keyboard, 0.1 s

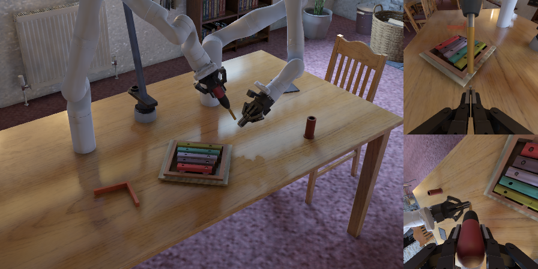R 74 851 1602, 45 87 23, -85 49 -19, 35. L 189 1029 1664, -69 61 -38, -48 0 88, 2. Camera 1126, 1 55 84, 100 -2 0

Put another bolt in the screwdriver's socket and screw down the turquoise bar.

R> d1 f1 w1 x35 L> x2
